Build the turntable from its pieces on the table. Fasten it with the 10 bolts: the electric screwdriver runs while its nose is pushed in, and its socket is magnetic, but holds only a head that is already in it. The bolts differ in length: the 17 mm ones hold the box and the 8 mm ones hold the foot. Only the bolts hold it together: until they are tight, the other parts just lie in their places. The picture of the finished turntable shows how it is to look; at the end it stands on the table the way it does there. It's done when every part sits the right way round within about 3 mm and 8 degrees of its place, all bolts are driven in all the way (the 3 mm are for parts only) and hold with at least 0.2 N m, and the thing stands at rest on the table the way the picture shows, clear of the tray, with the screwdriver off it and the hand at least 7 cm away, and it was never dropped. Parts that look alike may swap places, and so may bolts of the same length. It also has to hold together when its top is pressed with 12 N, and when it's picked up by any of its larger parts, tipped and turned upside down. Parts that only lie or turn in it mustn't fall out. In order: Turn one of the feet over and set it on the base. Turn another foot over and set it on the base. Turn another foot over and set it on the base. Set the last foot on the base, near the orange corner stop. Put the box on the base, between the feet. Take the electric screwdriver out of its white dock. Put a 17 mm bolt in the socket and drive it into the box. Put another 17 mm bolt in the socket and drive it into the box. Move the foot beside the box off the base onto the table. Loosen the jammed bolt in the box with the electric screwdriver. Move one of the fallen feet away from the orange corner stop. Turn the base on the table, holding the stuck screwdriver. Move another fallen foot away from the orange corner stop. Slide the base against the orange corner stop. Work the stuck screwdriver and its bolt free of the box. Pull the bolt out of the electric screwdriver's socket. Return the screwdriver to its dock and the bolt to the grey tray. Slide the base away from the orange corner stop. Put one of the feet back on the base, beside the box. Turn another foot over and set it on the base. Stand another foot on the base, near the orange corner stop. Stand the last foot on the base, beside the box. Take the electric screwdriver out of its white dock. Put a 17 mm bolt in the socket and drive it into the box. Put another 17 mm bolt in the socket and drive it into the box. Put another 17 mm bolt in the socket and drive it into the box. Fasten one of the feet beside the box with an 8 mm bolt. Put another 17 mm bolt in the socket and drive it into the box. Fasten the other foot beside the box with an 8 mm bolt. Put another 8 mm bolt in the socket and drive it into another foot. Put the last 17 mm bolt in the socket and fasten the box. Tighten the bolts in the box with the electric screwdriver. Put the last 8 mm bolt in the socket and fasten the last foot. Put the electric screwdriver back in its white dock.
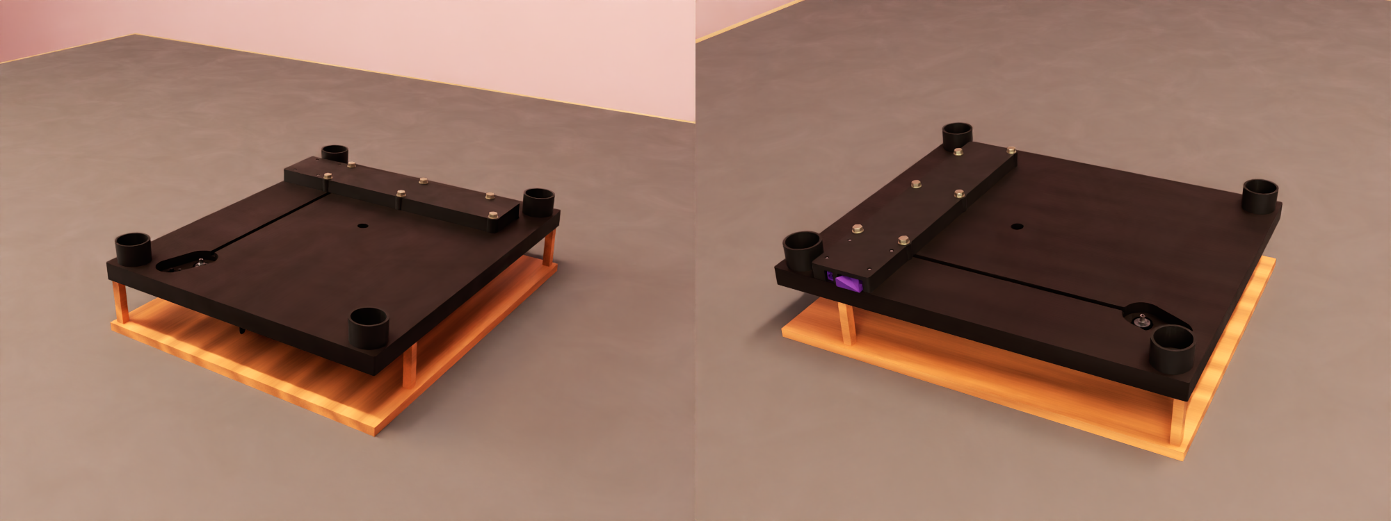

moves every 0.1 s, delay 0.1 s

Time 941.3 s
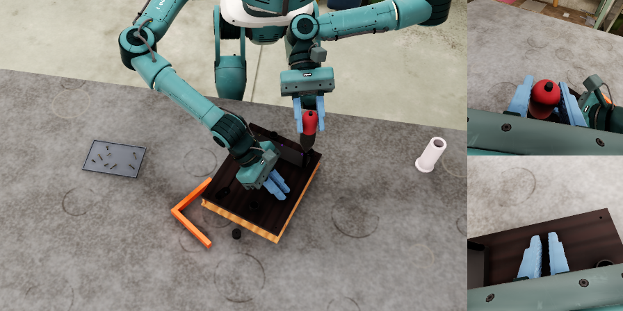C557 R532753386560571463450497414012e445702454 L544705395506548413400509497034e611677464

hold
hold
hold
hold
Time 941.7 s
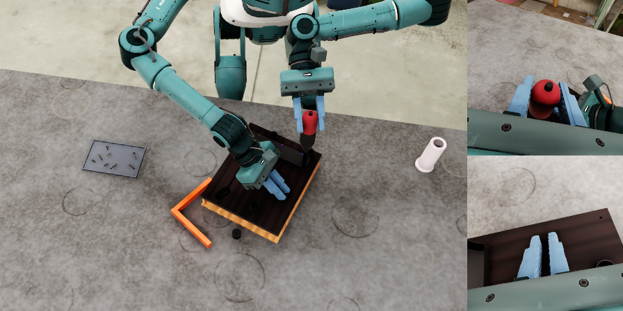C557 R532753386560571463450497414012e445702454 L544705395507548413400508497034e611677464

hold
hold
hold
hold
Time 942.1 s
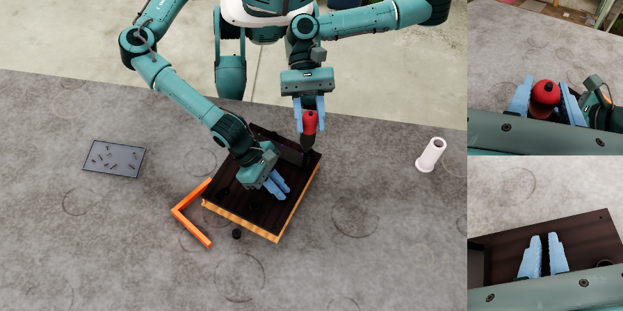C557 R532753385560571463450497414012e445702454 L544705395507548413400509497034e611677464

hold
hold
hold
hold
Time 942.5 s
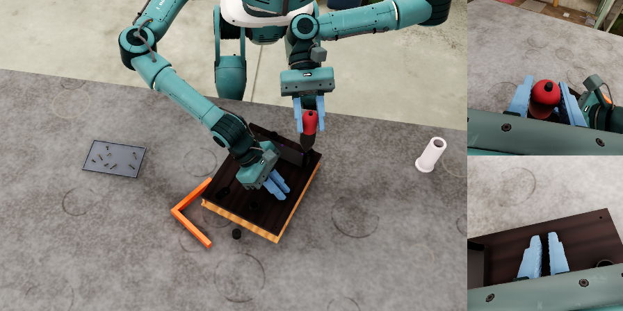C557 R532753385560571463450497414012e445702454 L544705395507548413400509497034e611677464

hold
hold
hold
hold
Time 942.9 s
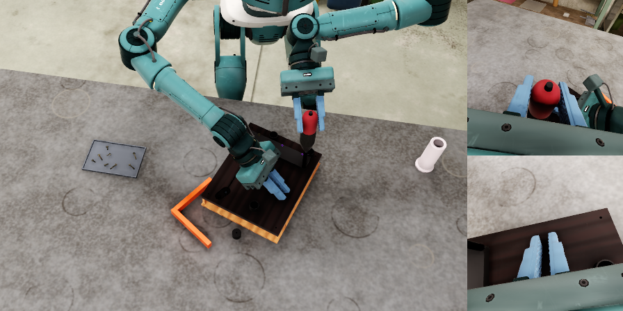C557 R532753385560571463450497414012e445702454 L544705395507548413400509497034e611677464

hold
hold
hold
hold
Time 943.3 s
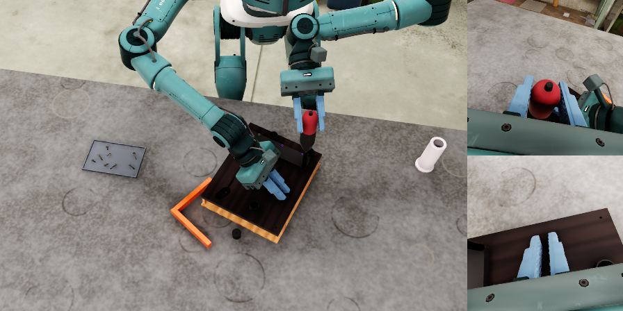C557 R532753385560571463450497414012e445702454 L544705395507548413400509497034e611677464

hold
hold
hold
hold
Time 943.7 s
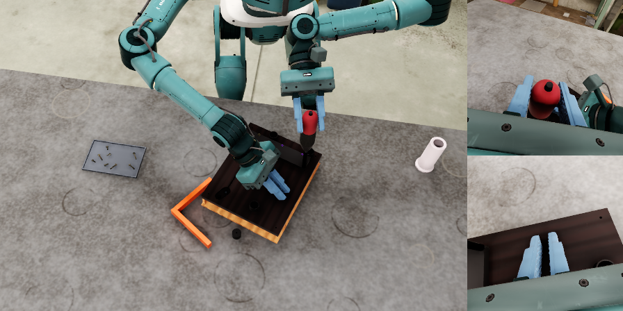C557 R532753385560571463450497414012e445702454 L544705395507548413400509497034e611677464

hold
hold
hold
hold
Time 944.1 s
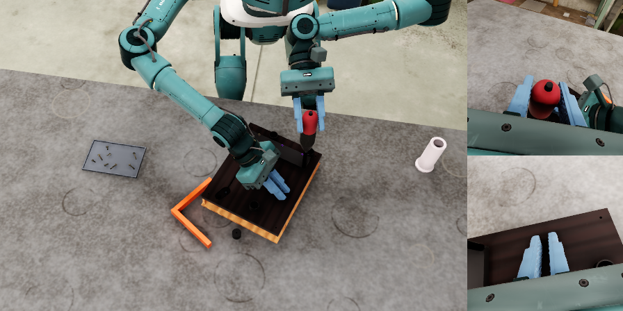C557 R532753385560571463450497414012e445702454 L544705395507548413400509497034e611677464

hold
hold
hold
hold
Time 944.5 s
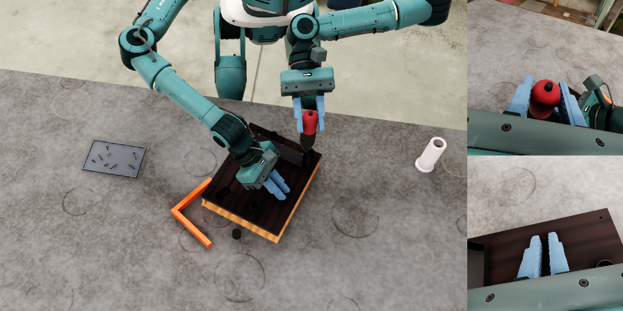C557 R532753385560571463450497414012e445702454 L544705395507548413400509497034e611677464

hold
hold
hold
hold
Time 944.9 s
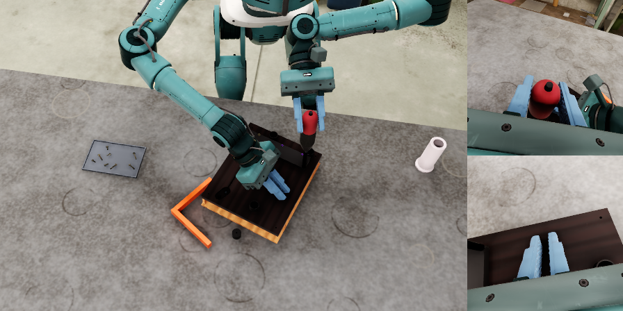C557 R532753385560571463450497414012e445702454 L544705395507548413400509497034e611677464

hold
hold
hold
hold
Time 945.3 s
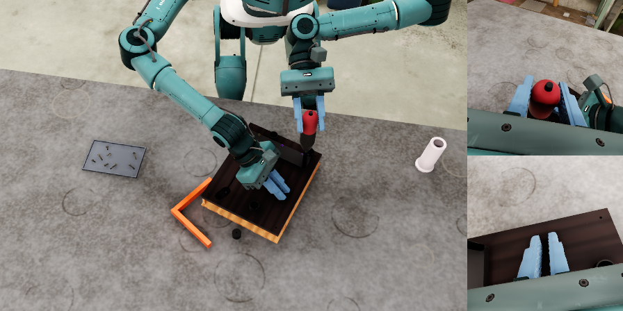C557 R532753385560571463450497414012e445702454 L544705395507548413400509497034e611677464

hold
hold
hold
hold
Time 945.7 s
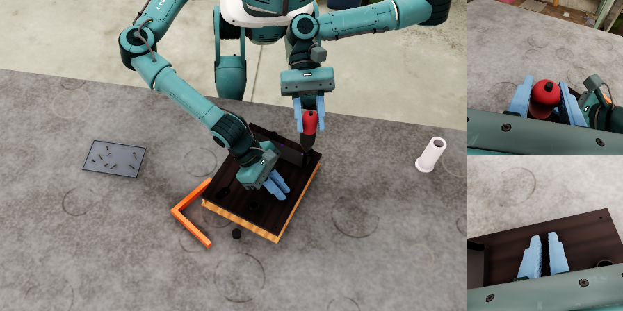C557 R532753385560571463450497414012e445702454 L544705395507548413400509497034e611677464

hold
hold
R499525501
R500524501
